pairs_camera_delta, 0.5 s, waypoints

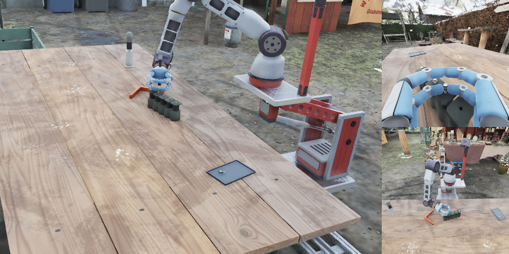R -140 -178 1873, 1 56 -83, -100 -7 -6, 0, tips 18 -7 130, 18 5 130, -18 11 131, -18 -11 131. Base. Camera 1544, 7 -90 -44

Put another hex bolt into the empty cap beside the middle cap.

position x=+0 y=+2 z=+1 rotation rx=-1.8 ry=+0.0 rz=-0.3 grip=+1 thumb thumb_x=+0 thumb_y=+3 thumb_z=-1 index index_x=+0 index_y=-4 index_z=-2 middle middle_x=+0 middle_y=-7 middle_z=-4 ring ring_x=+0 ring_y=+7 ring_z=-3
